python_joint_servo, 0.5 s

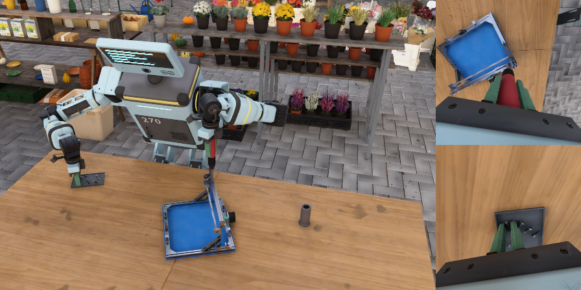R joints 77 62 -58 122 -110 93 112, 416 -305 15, -1 0 -100, -85 -52 1, 12. L joints 137 70 -80 118 111 -110 129, 397 337 280, -4 -2 -100, -97 26 3, 31. Torso joints 360. Base. Camera 1747 778 1190, -81 -25 -53, -28 96 -2
right.servo_j([1.336, 1.084, -1.015, 2.122, -1.927, 1.623, 1.954])
right.gripper.move(0.012)
left.servo_j([2.390, 1.213, -1.393, 2.067, 1.944, -1.917, 2.249])
left.gripper.move(0.031)
torso.move(0.360)
base.move(0.000, 0.000, 0.000)

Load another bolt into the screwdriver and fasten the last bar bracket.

right.servo_j([1.338, 1.083, -1.014, 2.123, -1.926, 1.626, 1.956])
right.gripper.move(0.000)
left.servo_j([2.387, 1.214, -1.394, 2.067, 1.940, -1.914, 2.246])
left.gripper.move(0.000)
